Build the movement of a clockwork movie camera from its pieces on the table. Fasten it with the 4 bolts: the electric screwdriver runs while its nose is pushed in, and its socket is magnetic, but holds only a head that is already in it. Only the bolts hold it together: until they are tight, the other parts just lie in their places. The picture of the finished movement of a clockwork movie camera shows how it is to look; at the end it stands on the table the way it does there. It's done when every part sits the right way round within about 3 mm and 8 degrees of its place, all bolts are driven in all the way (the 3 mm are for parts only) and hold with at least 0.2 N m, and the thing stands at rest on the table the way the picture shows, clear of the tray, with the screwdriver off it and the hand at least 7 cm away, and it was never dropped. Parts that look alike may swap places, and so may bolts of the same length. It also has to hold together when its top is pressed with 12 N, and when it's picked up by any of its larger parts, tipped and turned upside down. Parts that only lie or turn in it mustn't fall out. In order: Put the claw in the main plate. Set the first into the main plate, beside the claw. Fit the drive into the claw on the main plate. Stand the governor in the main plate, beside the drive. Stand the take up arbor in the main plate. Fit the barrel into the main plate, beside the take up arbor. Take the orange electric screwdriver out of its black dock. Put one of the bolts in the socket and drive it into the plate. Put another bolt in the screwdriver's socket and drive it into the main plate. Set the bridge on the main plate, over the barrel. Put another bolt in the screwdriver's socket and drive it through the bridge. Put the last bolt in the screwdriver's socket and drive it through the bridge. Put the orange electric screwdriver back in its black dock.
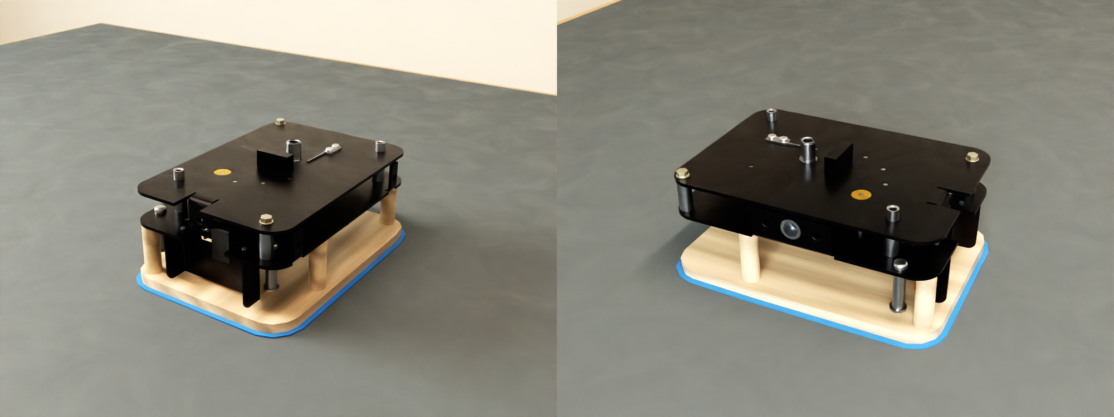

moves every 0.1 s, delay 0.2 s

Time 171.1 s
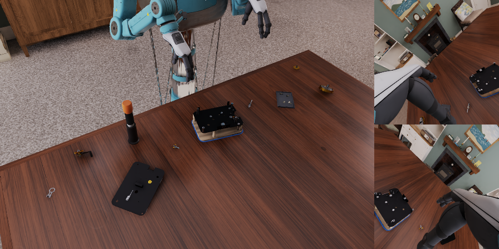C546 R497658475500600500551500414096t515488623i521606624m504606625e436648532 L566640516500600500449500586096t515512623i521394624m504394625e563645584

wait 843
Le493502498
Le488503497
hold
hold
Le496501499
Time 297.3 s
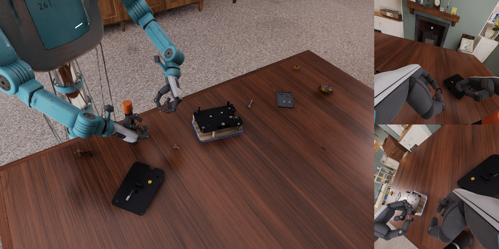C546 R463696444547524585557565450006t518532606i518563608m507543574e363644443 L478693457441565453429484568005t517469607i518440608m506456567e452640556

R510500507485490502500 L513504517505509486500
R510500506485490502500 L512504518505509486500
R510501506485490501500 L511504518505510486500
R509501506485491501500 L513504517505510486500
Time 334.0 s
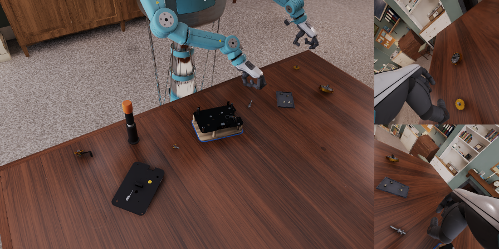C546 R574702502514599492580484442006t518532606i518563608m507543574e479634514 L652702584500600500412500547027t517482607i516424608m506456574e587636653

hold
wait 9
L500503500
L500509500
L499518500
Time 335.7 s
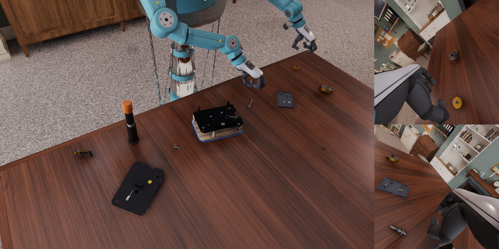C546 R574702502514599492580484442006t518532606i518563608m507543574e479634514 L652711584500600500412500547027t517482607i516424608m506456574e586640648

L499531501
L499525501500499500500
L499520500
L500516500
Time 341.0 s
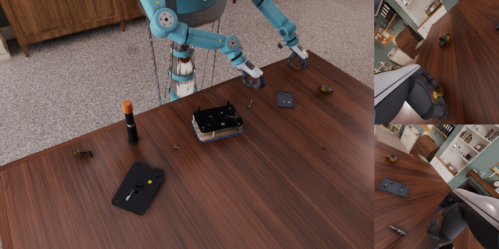C546 R574702502514599492580484442006t518532606i518563608m507543574e479633514 L651733585500600500412500547017t517476607i518433608m506455564e584645635

R506491497 L502486499
R509484497 L501480500499497503500i500504498
R511479497 L500478500498493506500
R515473494 L500482500497490509500
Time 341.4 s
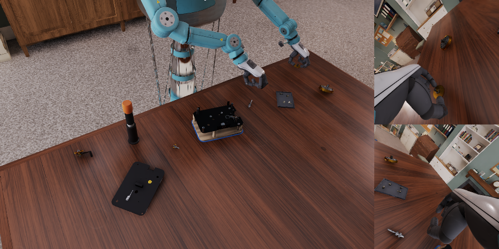C546 R576699501514599492580484442006t518532606i518563608m507543574e481632513 L652728585498600499411499545017t517476607i518433608m506455564e584644639

R517471493 L500488500497488511500
R516473493 L500490500497486511500t500498498
R512478494 L500490500498485510500
R508485497 L499490500500485509500
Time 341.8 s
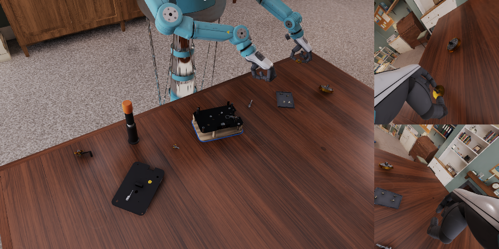C546 R583687498513599492580484442006t518532606i518563608m507543574e485627511 L651722585485599493405487529017t517476607i517433608m506455564e585644640

R506490498 L498490500501484508500
L498490500502484507500
R501499499 L499490500503483506500
L499489500503483504500
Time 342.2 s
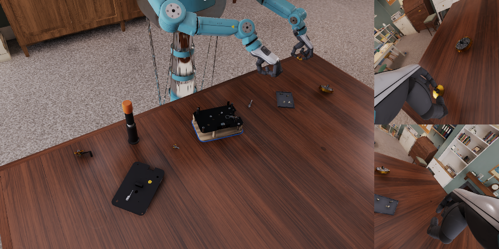C546 R586682497513599492580484442006t518532606i518563608m507543574e488624510 L650718585475596489403475506017t517476607i517433608m506455564e584645637

L498490500504483503500
L498490500505483502500
L498490500505483501500
L498491500505483500500
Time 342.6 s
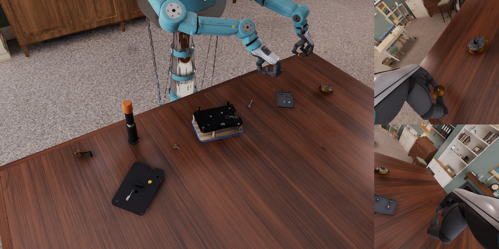C546 R586682497513599492580484442006t518532606i518563608m507543574e488624510 L650713585473595487407471479017t517476607i517433608m506455564e583646632

L497492499506484499500
L498491499506484498500
L497491499506484497500
L497491499506484495500
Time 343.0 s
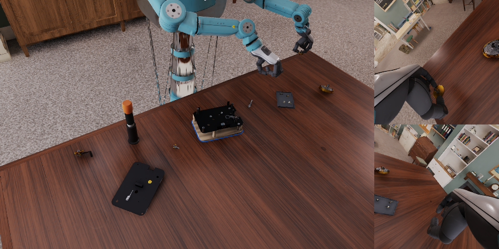C546 R586682497513599492580484442006t518532606i518563608m507543574e488624510 L649709585478597488415475454017t517476607i517433608m506455564e582647627

L497491499506484494500
L498491499506484494500
L497492499506485494500
L497493499506486493500
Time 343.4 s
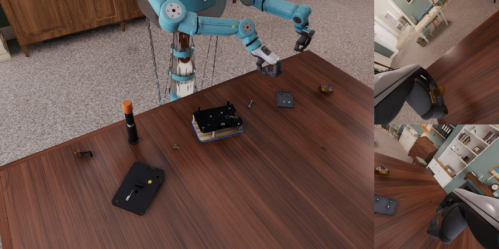C546 R586682497513599492580484442006t518532606i518563608m507543574e488624510 L648705585488599492427486433017t517476607i517433608m506455564e580649621

L497494500506487493500
L498495500505490494500
L498498499503494496500
L499499499501497499500
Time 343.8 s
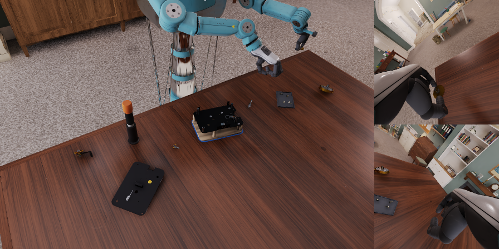C546 R586682497513599492580484442006t518532606i518563608m507543574e488624510 L647702585499600499440498420017t517476607i517433608m506455564e579649616

hold
hold
Lt499498499
hold
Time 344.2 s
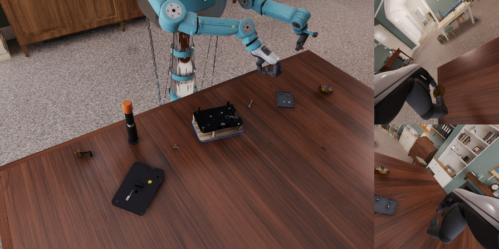C546 R586682497513599492580484442006t518532606i518563608m507543574e488624510 L647702585500600500443500418017t517476607i517433608m506455564e579649615

hold
hold
B500496497
B501487492
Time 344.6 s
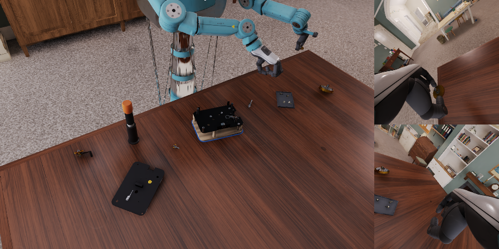C546 R586682497513599492580484442006t518532606i518563608m507543574e488624510 L647702585500600500443500418017t516476607i517433608m506455564e579649615

B502477487
L498499498501500499500 B502468482
B502460476
B502453472
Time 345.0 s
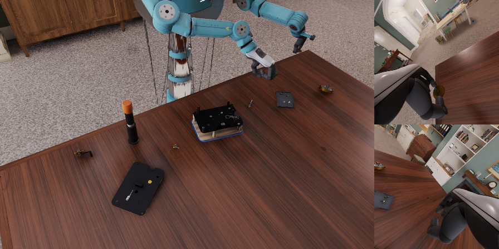C546 R574682488513599491577484439006t518532606i518563608m507543574e477624505 L639702574500600500440500420017t516476607i517433608m506455564e572649606

B502447468
B502441465
B503437463
B503435462
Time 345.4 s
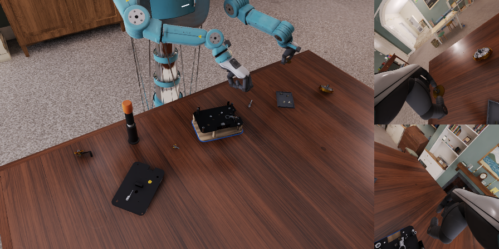C546 R544682468512599490571484431006t518532606i518563608m507543574e448624495 L617702547500600500432501427017t516476607i517433608m506455564e553649586

B502434461
B502434460
B502436461
B502439464
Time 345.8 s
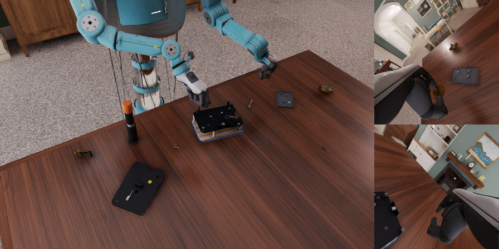C546 R503682447511599488562484423006t518532606i518563608m507543574e411624485 L585702517501600500423501436017t516476607i517433608m506455564e526649563

Li501505498 B503443466
B503449469
B502456473
B502463478
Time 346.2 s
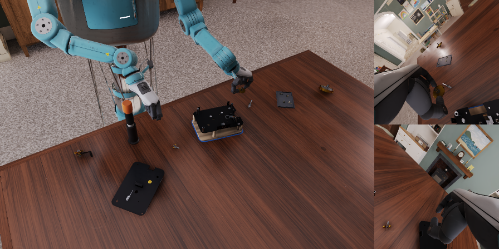C546 R465682433510599487553484417006t518532606i518563608m507543574e378624481 L554702493501600500417501444017t516476607i517433608m506455564e501649545

B502471483
B501481489
B500490494
hold
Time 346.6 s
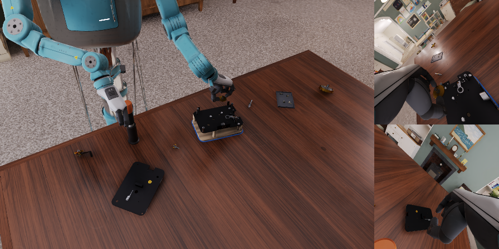C546 R444682428509599487549484414006t518532606i518563608m507543574e361624480 L537702483501600500414501449017t516476607i517433608m506455564e487649538

hold
hold
hold
hold
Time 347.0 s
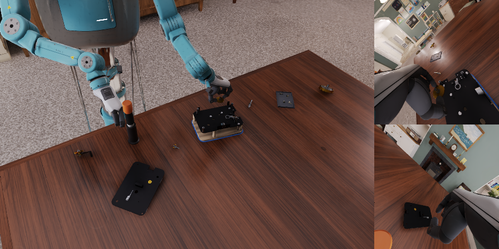C546 R444682428509599487549484414006t518532606i518563608m507543574e360624481 L536702482500600500414501449017t516476607i517433608m506455564e486649538

hold
hold
hold
hold
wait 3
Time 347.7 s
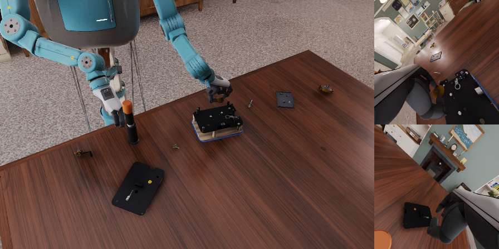C546 R444682428509599487548484414006t518532606i518563608m507543574e360624480 L536702482501600500414501449017t516476607i517433608m506455564e486649537

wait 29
L501500500499500499500t501496498i501506498
L502501501496499497500t501494498i501507497m500500499
L502503501495499496500t501493497i501509497
L502505501495499496500
L501507501496499497500m500500499
L501510500
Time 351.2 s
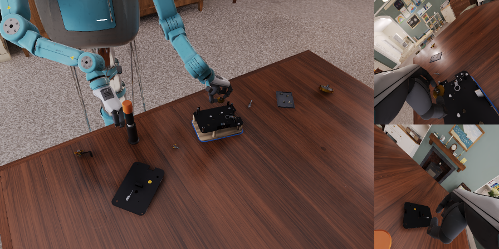C546 R444682428509599487548484414006t518532606i518563608m507543574e360624480 L537703482505600495414502448017t517476607i517433608m506455564e485650540

L500513499t500494498i501508497
L499513500i501507497
L500512500t500495498
L500512500
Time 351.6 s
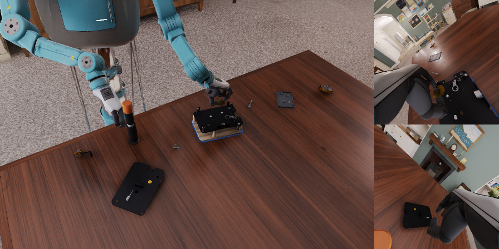C546 R444682428509599487548484414006t518532606i518563608m507543574e360624480 L537708482507599492415502448016t517475607i517433609m506455563e484650540

L500513500
L500513500t500496498i501506497
L500512500
L500512500
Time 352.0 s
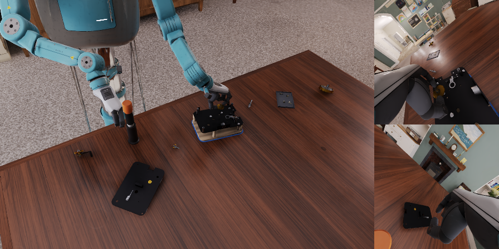C546 R444682428509599487548484414006t518532606i518563608m507543574e360624480 L537713482507599492415502448016t517475607i517433609m506455563e484650539

L500512500
L500510500
L500507500
hold
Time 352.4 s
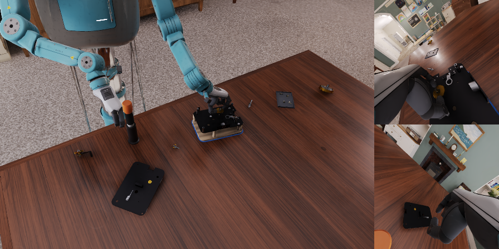C546 R444682428509599487548484414006t518532606i518563608m507543574e360624480 L537719482507599492415502448016t517476607i517433608m506455563e484650537

L500501500
hold
hold
Le482503492
hold
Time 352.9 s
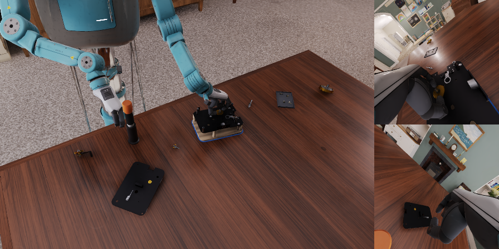C546 R444682428509599487548484414006t518532606i518563608m507543574e360624480 L537720482507599492415502448016t517476607i517433608m506455563e484650536

hold
hold
hold
hold
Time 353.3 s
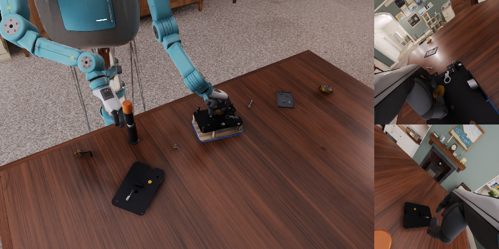C546 R444682428509599487548484414006t518532606i518563608m507543574e360624480 L537720482507599492415502448016t517476607i517433608m506455563e479650535

hold
hold
hold
hold
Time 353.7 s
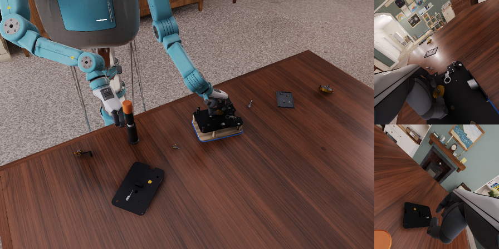C546 R444682428509599487548484414006t518532606i518563608m507543574e360624480 L537720482507599492415502448016t517476607i517433608m506455563e479650535

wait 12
L500500501500502499500
L500500501499504499500
hold
L500501500
hold
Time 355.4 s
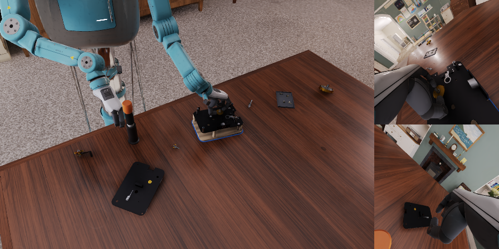C546 R444682428509599487548484414006t518532606i518563608m507543574e360624480 L537720483507599491413502450016t517476607i517433608m506455563e479651536

L500501500
hold
hold
hold
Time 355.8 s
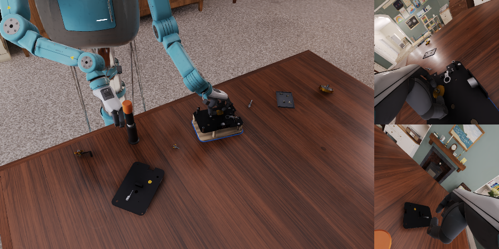C546 R444682428509599487548484414006t518532606i518563608m507543574e360624480 L537720483507599491413502451016t517476607i517433608m506455563e479651536

L500501500
hold
hold
L500500500
L500501500
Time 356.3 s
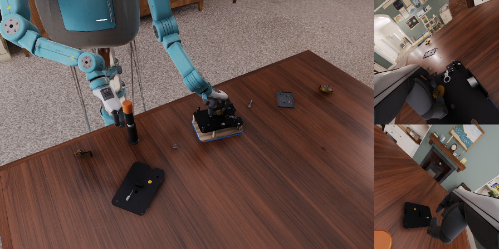C546 R444682428509599487548484414006t518532606i518563608m507543574e360624480 L537721483507599491413502451016t517476607i517433608m506455563e479651536

hold
hold
hold
hold
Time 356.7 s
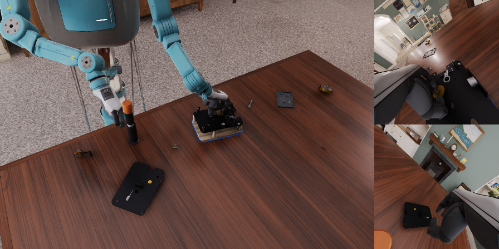C546 R444682428509599487548484414006t518532606i518563608m507543574e360624480 L537721483507599491413502451016t517476607i517433608m506455563e479651536

Le487501493
hold
hold
hold
hold
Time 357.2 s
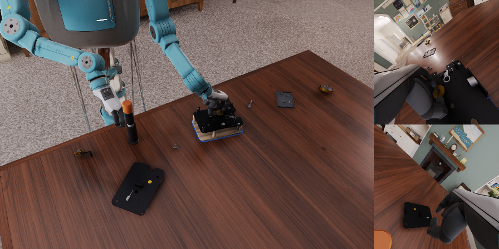C546 R444682428509599487548484414006t518532606i518563608m507543574e360624480 L537721483507599491413502451016t517476607i517433608m506455563e476651534

Lt500495498
hold
hold
hold
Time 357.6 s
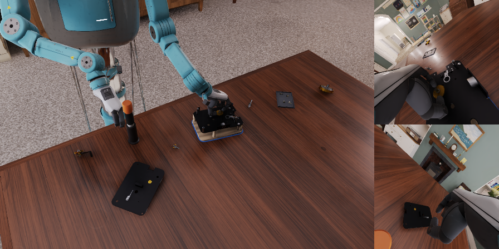C546 R444682428509599487548484414006t518532606i518563608m507543574e360624480 L537721483507599491413502451016t517476607i517433608m506455563e476651534

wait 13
Lt500497499i501504499
Lt500499500i500501500
Lt500501500i500499500
Lt500502500i500498500
Lt500503500i500497500
Lt499506500i499493500m500501504
